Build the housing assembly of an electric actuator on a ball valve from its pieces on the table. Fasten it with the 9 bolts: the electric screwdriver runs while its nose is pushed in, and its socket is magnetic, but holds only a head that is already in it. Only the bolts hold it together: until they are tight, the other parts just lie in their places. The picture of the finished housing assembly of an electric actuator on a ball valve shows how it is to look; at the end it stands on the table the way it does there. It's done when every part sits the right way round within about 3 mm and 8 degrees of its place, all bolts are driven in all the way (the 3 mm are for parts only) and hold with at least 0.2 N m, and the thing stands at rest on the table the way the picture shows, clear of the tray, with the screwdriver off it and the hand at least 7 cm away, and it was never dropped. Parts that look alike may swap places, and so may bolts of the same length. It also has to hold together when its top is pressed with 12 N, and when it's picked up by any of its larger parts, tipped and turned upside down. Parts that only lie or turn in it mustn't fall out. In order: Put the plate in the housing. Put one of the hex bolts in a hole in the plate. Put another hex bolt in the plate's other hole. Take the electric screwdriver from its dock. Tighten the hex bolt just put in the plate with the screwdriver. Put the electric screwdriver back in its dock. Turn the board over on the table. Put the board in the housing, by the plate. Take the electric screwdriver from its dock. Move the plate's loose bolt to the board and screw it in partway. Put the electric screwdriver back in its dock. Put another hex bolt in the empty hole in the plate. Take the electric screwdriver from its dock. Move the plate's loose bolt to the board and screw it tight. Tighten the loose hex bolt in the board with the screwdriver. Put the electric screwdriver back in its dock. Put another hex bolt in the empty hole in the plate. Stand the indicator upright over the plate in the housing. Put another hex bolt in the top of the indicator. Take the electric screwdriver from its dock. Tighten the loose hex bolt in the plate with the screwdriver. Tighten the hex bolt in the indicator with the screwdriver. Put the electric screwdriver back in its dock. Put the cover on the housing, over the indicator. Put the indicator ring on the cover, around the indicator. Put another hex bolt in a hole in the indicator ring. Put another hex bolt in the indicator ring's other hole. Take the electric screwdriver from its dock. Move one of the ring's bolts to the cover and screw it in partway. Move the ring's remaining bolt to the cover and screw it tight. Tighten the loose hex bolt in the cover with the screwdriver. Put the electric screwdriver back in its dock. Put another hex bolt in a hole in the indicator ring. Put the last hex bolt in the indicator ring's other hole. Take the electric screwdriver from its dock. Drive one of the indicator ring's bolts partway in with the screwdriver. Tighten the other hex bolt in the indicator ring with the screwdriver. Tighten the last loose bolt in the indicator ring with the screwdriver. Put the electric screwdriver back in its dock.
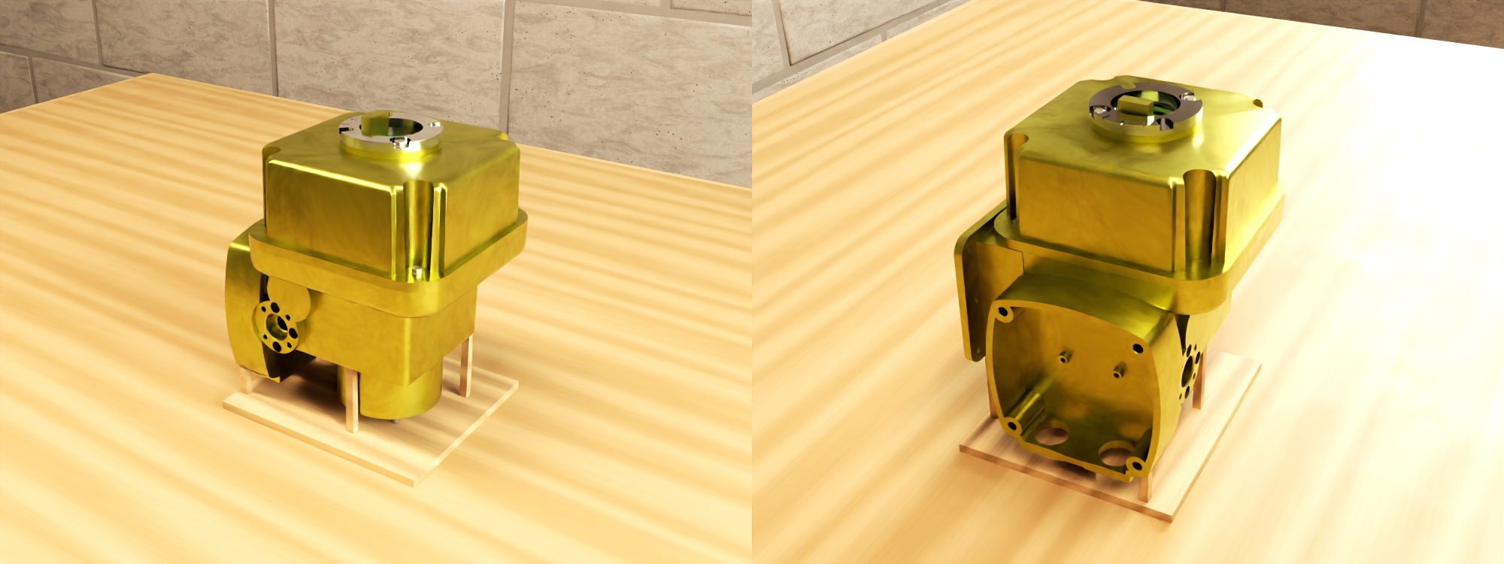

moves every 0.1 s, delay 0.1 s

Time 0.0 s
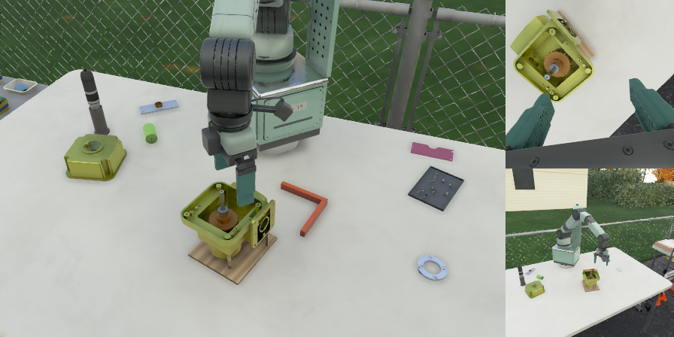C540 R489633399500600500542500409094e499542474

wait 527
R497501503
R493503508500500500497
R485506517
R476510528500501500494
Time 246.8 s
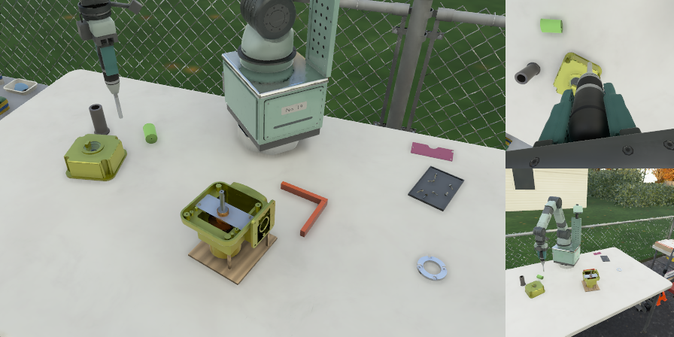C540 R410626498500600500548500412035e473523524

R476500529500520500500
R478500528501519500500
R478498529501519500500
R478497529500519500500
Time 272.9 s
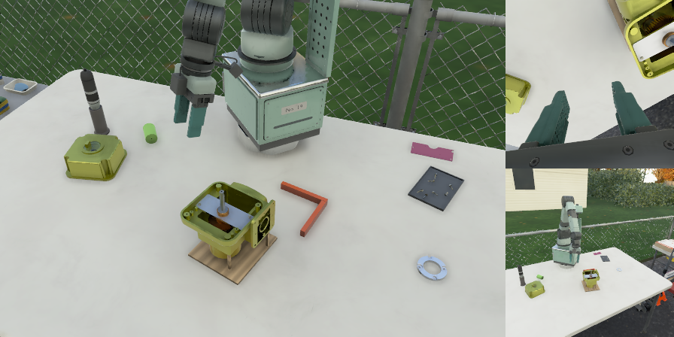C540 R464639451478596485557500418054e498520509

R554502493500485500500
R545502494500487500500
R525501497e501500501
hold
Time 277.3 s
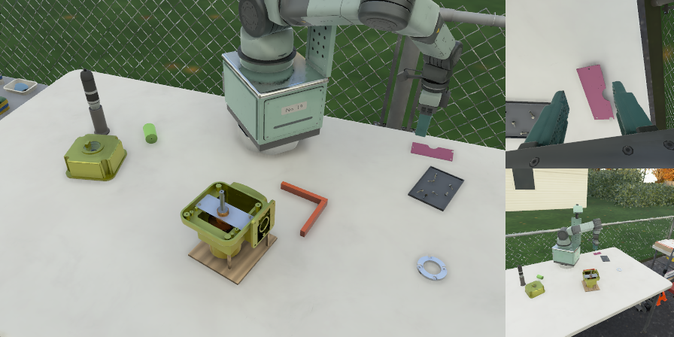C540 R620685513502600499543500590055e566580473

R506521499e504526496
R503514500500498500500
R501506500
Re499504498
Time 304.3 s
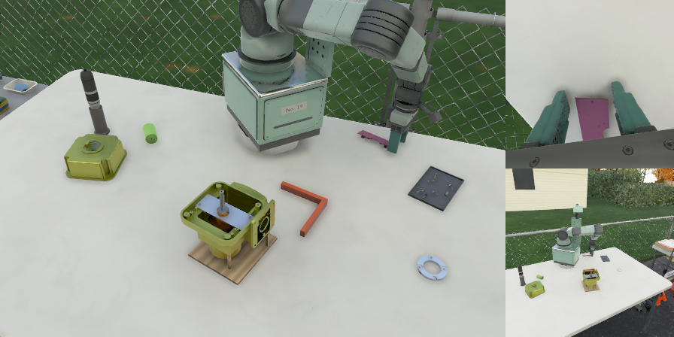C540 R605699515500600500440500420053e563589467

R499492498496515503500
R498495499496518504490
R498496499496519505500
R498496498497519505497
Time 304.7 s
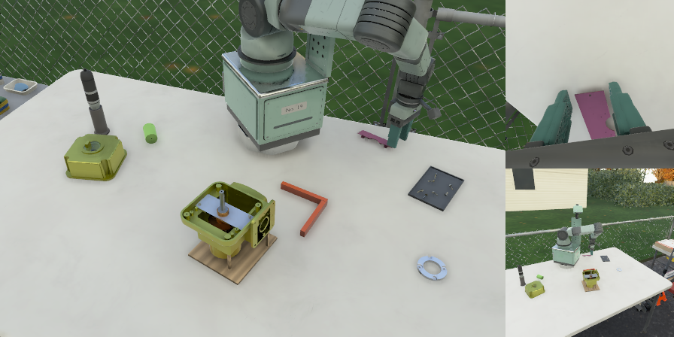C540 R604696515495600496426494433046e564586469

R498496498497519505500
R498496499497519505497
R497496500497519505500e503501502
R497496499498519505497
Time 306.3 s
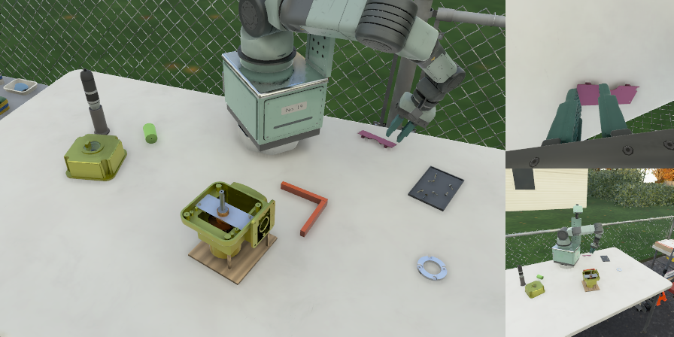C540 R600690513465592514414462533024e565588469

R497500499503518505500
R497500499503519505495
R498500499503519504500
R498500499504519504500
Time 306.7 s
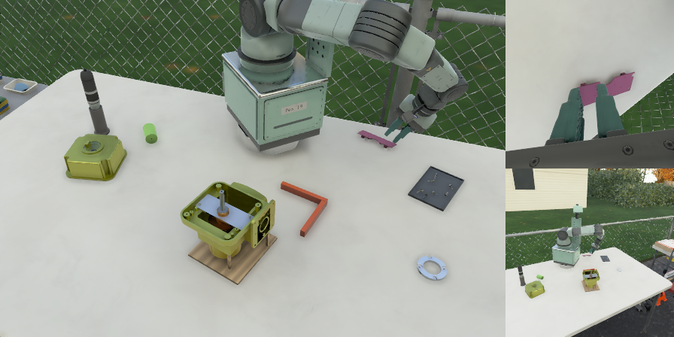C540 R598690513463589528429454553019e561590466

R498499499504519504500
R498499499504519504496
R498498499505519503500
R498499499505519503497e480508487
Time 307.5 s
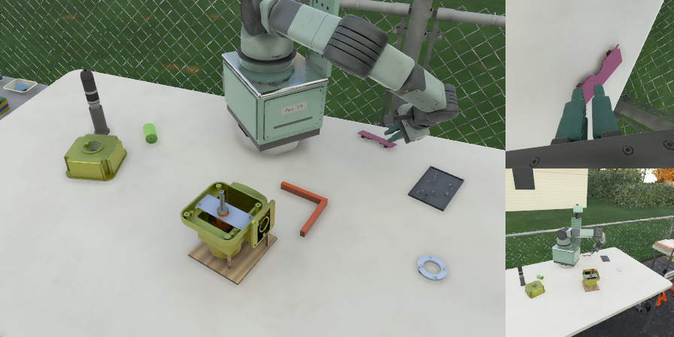C540 R597689512478580555470441575012e548595457

R500500499505519501500
R500500499505519501500
R501500499506519501500
R501500499506519500500
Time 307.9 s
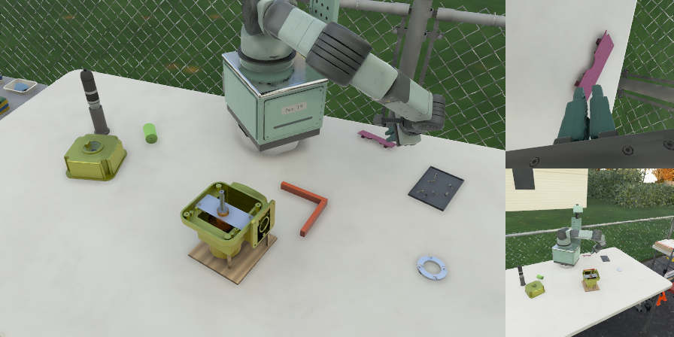C540 R597689512493576565493434575009e539596453

R501501499506519499500
R501501499506518499503
R502502498506519499503
R503503498505519499503
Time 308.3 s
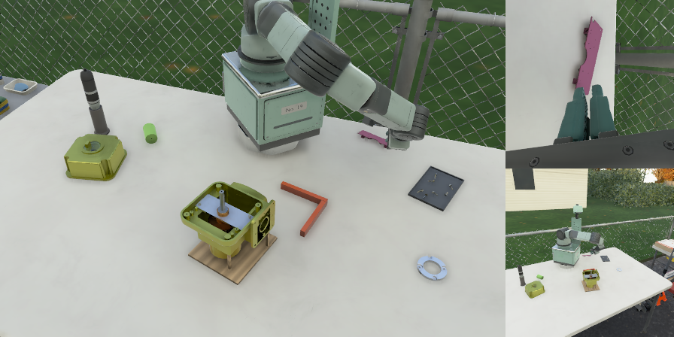C540 R598689511512569571512428568009e528600450

R503503498505519498497
R503503498505519498500
R503503498505519497500
R503502498505518497500
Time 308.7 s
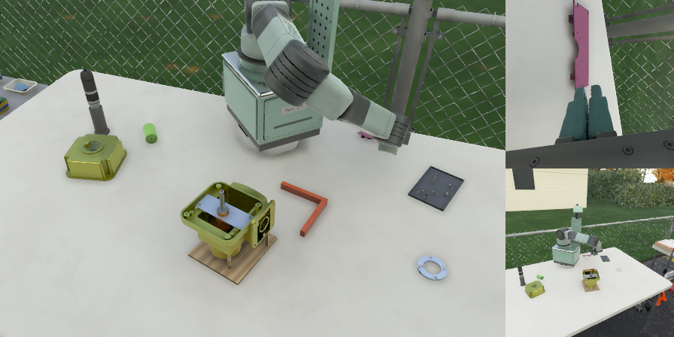C540 R599690511534564569528423557007e518604448

R502502498505517497500
R502504498503513498500
R501508500501507499500
R500508500
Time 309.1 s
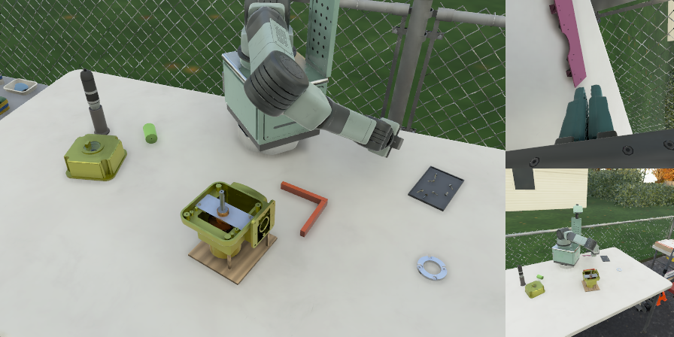C540 R600692510552558563537418545007e509609447

R500505500
hold
hold
hold
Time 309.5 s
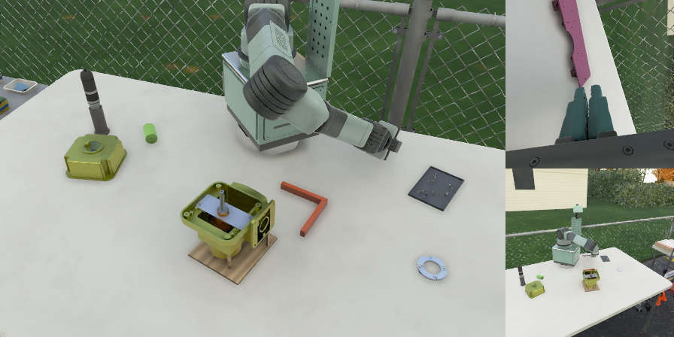C540 R600694510553558562538418544007e509611447

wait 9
R500501500
R500502500
R499504501
R499505501
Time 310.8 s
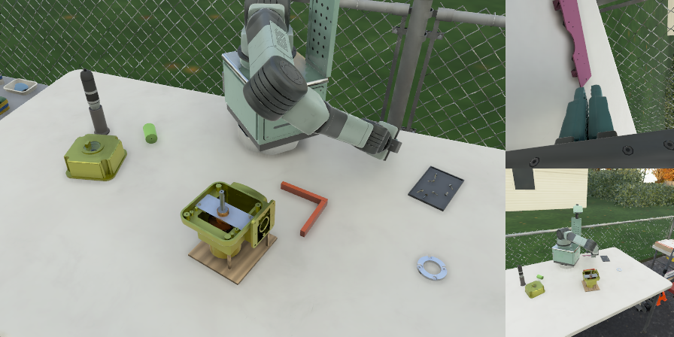C540 R600694510553558562538418544007e509611447

R500506501
R500506501
R500505501
R499505501
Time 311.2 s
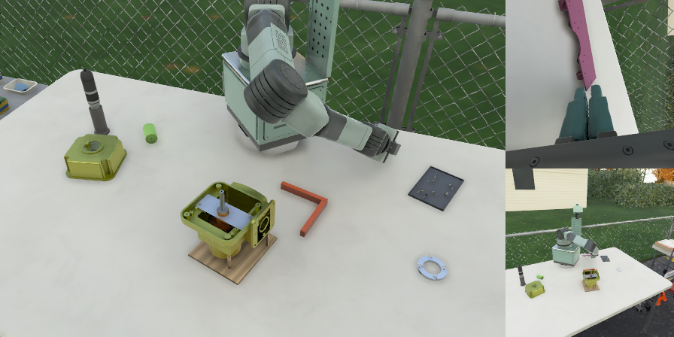C540 R600697511553558562538418544007e510613447

R499504501
R500504500
R500503499
R500503500
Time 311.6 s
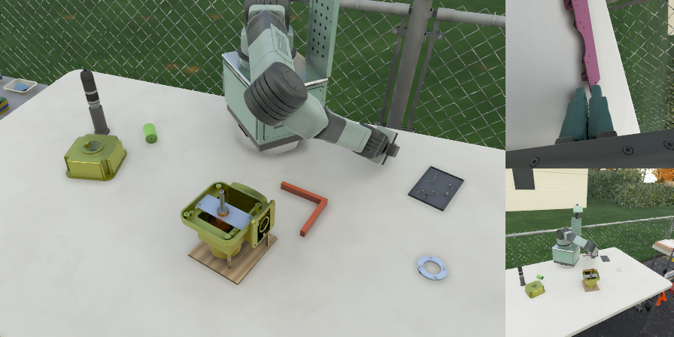C540 R600699511553558562538418544007e510615447

R500503500
R500503500
R500500500
hold
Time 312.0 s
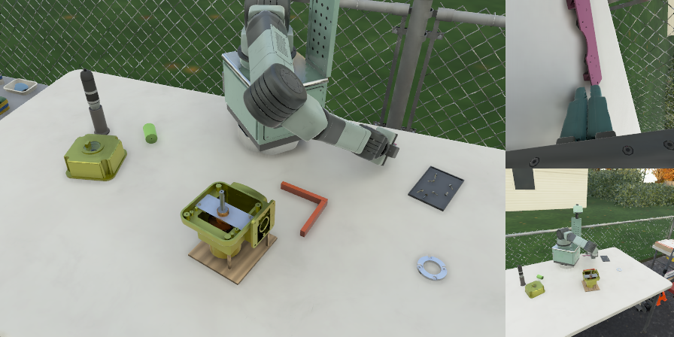C540 R600699511553557562537418544005e509616447

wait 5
R500500501
hold
R501500502
R502500502
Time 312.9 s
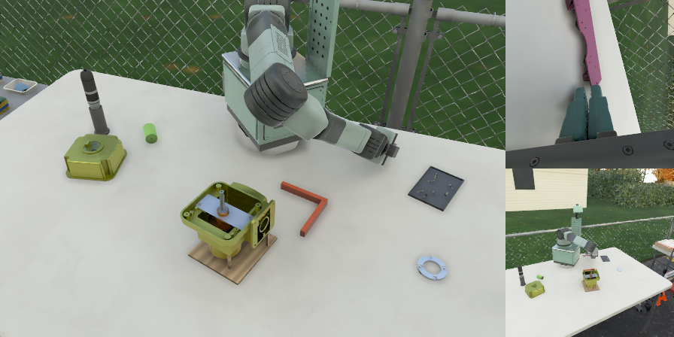C540 R600699511553558562538418544007e510615447

R503501503
R503501504
R503501505
R504501505
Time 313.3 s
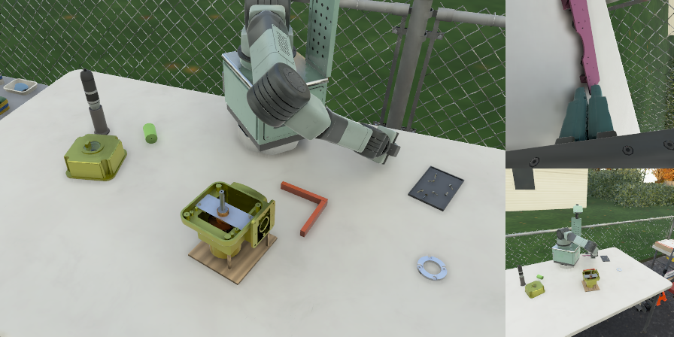C540 R601699512553558562538418544006e511615447

R503501504501501499500
hold
R501502501500500500500
hold
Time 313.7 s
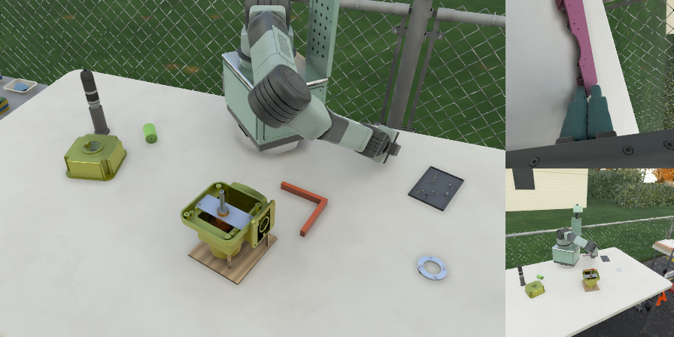C540 R602699513554557562537418543006e512616448

hold
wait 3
R501502501500500500497
hold
hold
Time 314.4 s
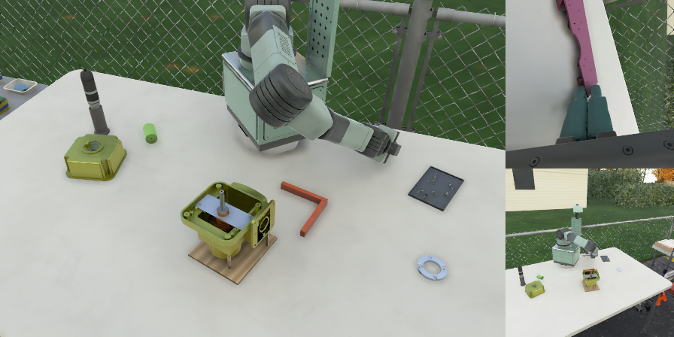C540 R602699513553557562537418543004e512616448

hold
hold
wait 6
R500500500
R500498500
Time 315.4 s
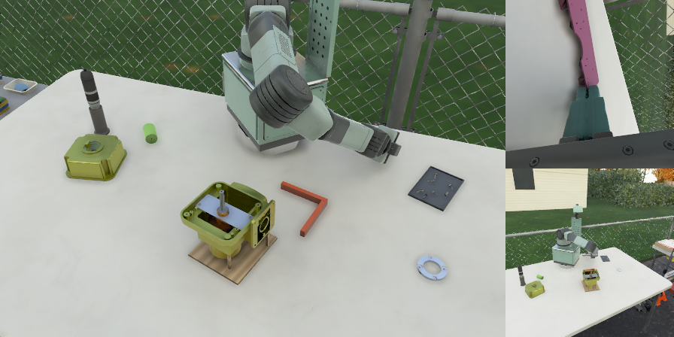C540 R602699513553557562537418543002e512616448

R500494500
R500490500
R501488500
R501487500
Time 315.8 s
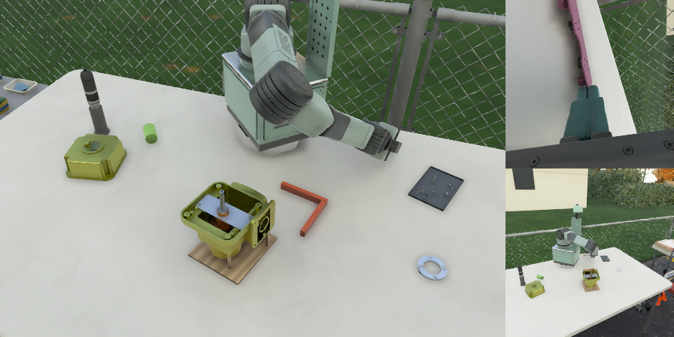C540 R602696513554557562537418543001e512614447

R501486500
R500488499
R500492499
R500495499
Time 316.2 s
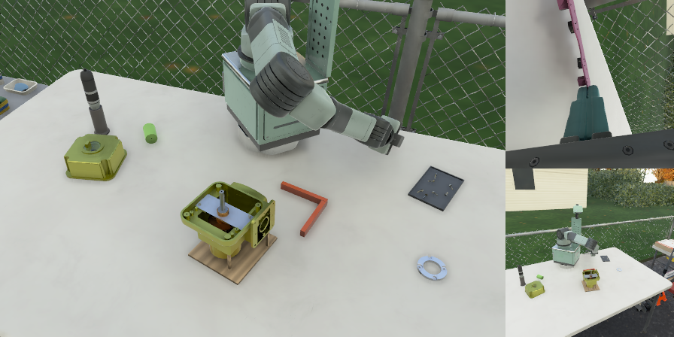C540 R602691513553557562538418543001e512609447

R500497500
hold
hold
hold
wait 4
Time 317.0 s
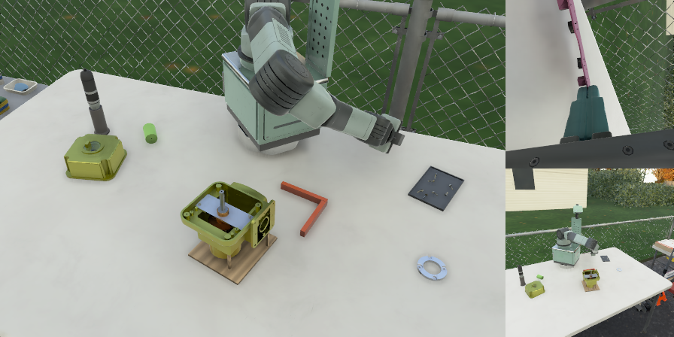C540 R602690513553557562537418543001e512608447

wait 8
R500500500501501501500
R500500500504504504500
R500500500508508509500
R500500500512514515500
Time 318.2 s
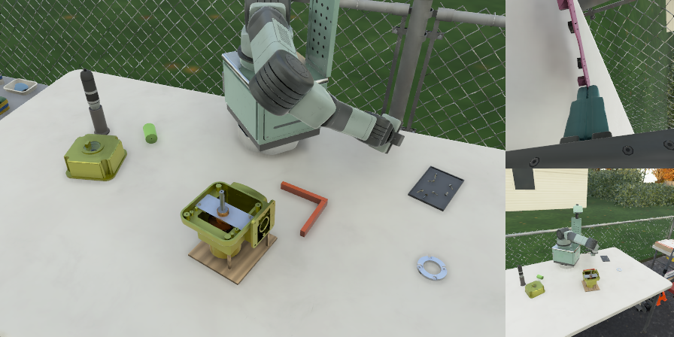C540 R602690513554557562542418539001e512608447

R500500500517519521500
R499500500523525527500
R499500500527530532500
R500500501530532535500
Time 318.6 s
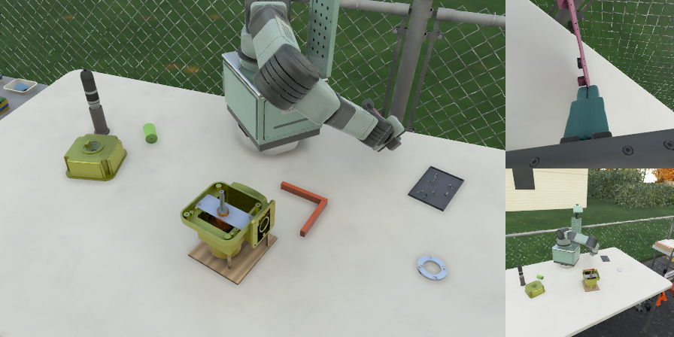C540 R602690513554557562574432499001e514605447

R500500501530532535500
R500500500530533536500
R499499500530533536500
R500500500530532535500
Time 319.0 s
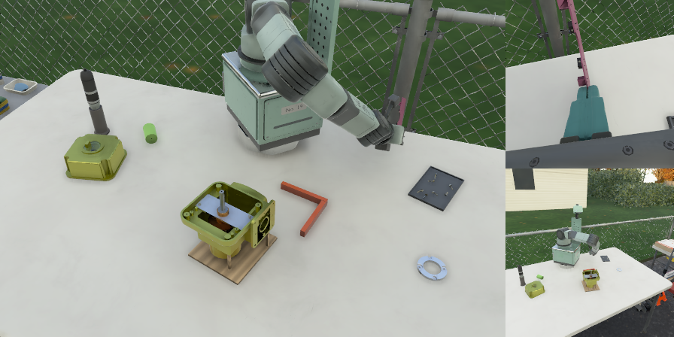C540 R602690513553558562581488442001e518601448

R500500501530532534500
R500500500529532535500
R500499500530532536500
R500500500530532535500
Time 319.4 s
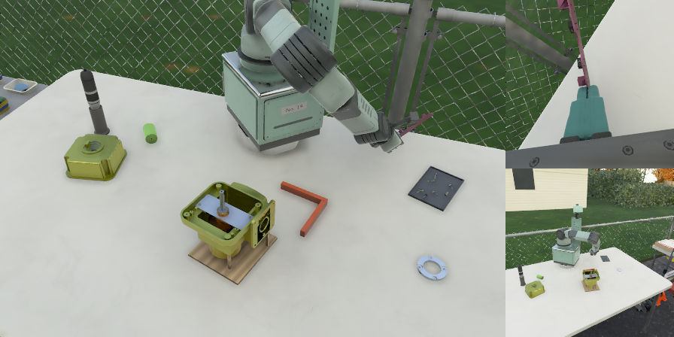C540 R602690514553558562537551422001e523597449

R500500500527531532500
R500500500523525527500
R500500500518519522500e511492504
R501501499513514516500
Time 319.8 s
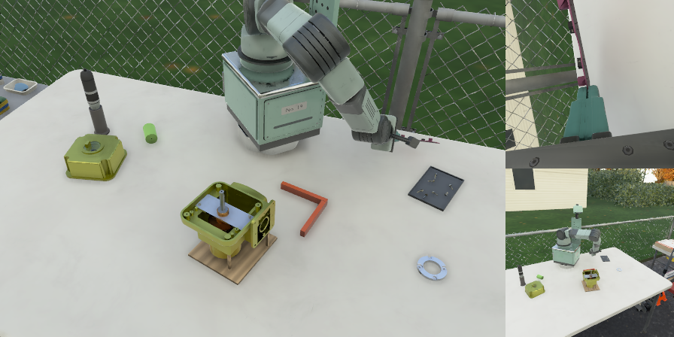C540 R602690513553557562479580444001e528592451

R500501500508509510500
R500500500504504504500
hold
hold
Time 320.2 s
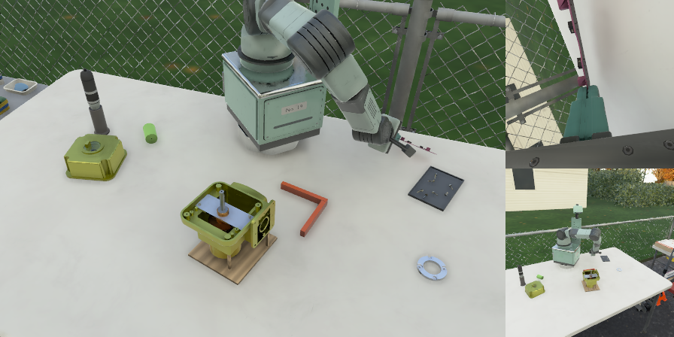C540 R602690513553557562462582457001e531590451

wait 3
R497501503
R494501506
R487503511500501500500
R481504517
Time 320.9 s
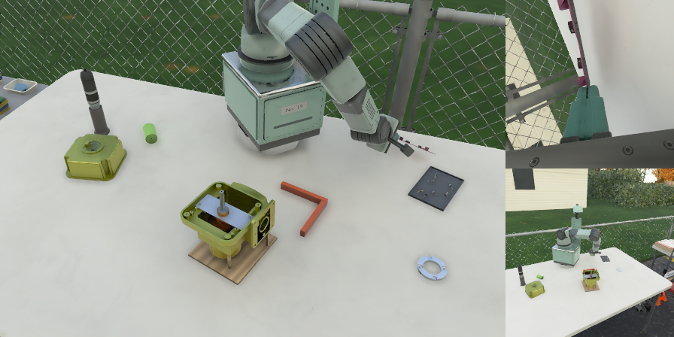C540 R601691514553557562463582456001e529591451

R477505520
R478506519
R485509513
R493511505
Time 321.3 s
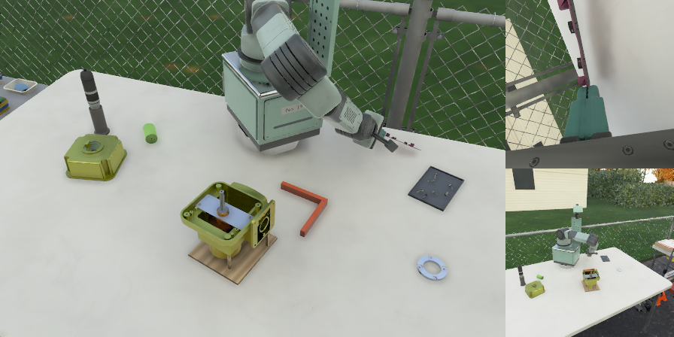C540 R592693522554557562462582457001e516602447

R498509501
R500506500
hold
hold
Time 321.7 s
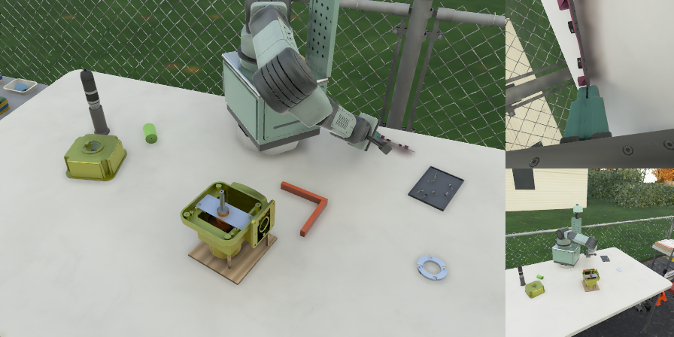C540 R591696523554557562463582457001e514607447

hold
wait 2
R500500500500500501513
hold
R500500500500500500500
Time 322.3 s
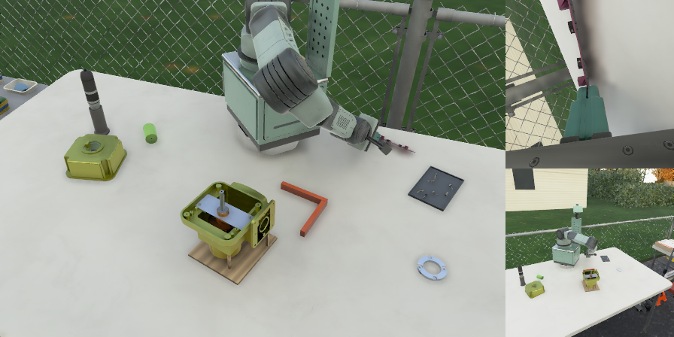C540 R591696523553558562462582457001e515607447

hold
hold
hold
hold
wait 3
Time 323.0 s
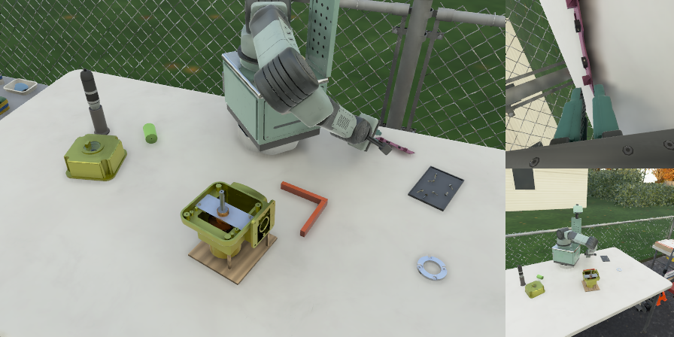C540 R591696523553558562462582457014e515607447

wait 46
R499501499
R499503499499500501500
R499504498498500502500
R500504499495500505500
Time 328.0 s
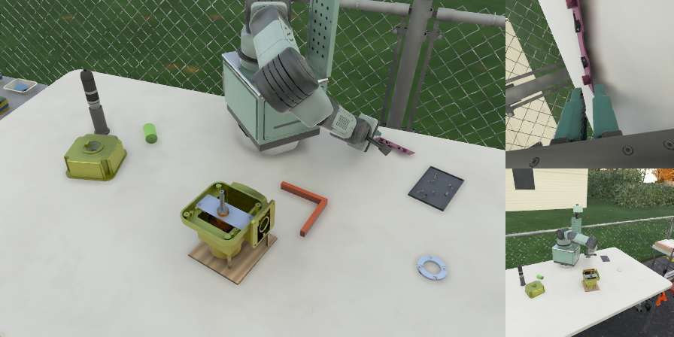C540 R591697523553558562462581456014e515607447

R500503499490500508500
R499503500486499511500
R499502499486500512500
R500502499485500513500
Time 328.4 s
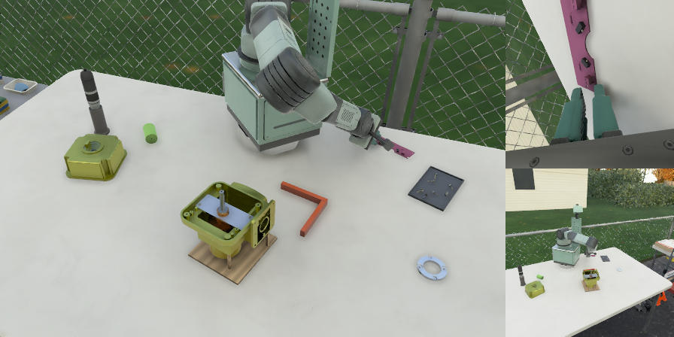C540 R590698523546571554454571446014e516607447

R499502499485500513500
R499502499485500512500
R498502498486500512500
R498500498487500511500
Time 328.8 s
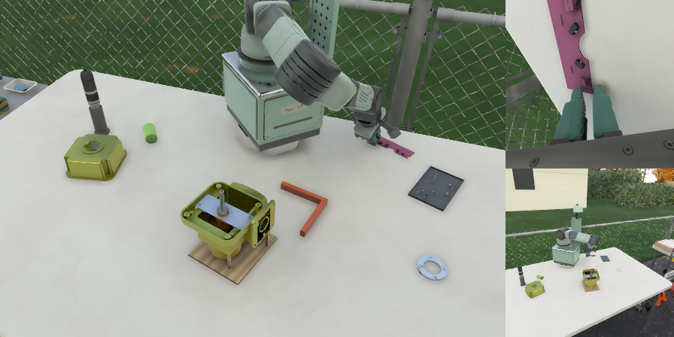C540 R590699522531587537443549434014e526603449

R499496499490500508500
R500489499493500505509e516483507
R503481497495500504500
R511479492494500505526
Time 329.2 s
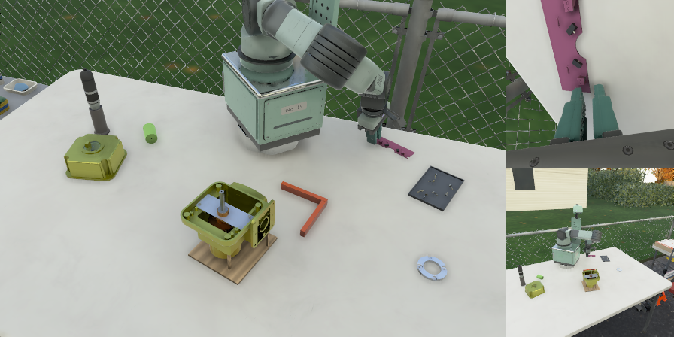C540 R589698521520595523438531428014e538596453

R524485485491500508500
R534491480490501510517e535478522
R537496479490501509500
R533502481491501508503
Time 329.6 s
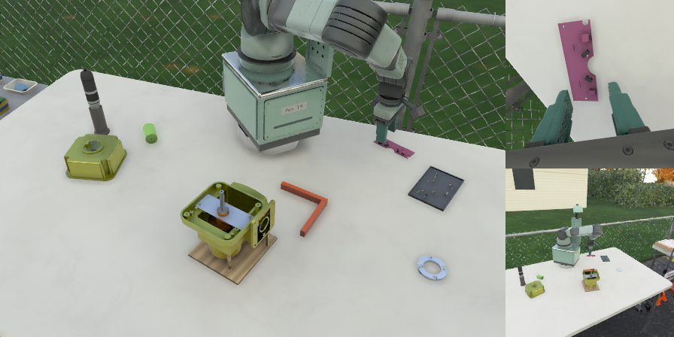C540 R598691516510599512435516426053e548584460

R524510487492500507500
R514515493494500505500
R507514497
R502510499
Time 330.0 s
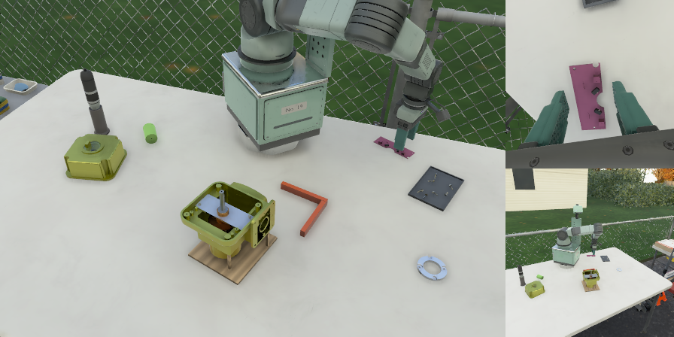C540 R609694510500600501434501425056e560586466

R500505500
hold
hold
hold
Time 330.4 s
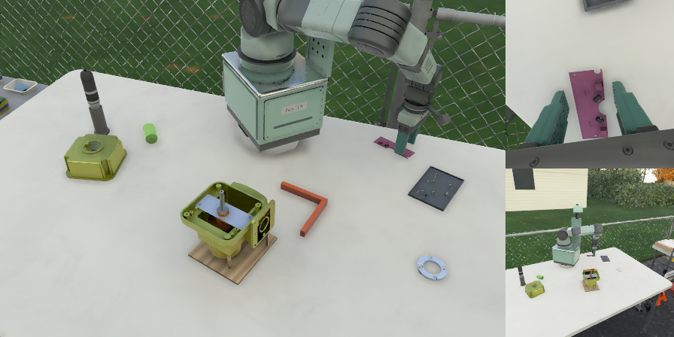C540 R609697510500600500434500425056e561588466

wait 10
R500502500500502500500
R500504501500504500500
R500506502500504500500
R501506502500503500500
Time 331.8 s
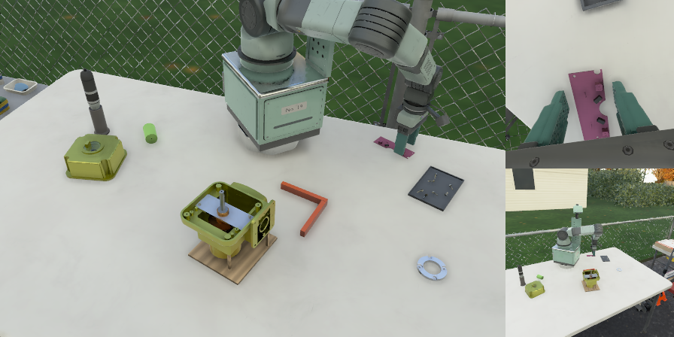C540 R609698510500600500431500428056e561588466

R501506501
R500505500500501500500
R499505500
R500504500
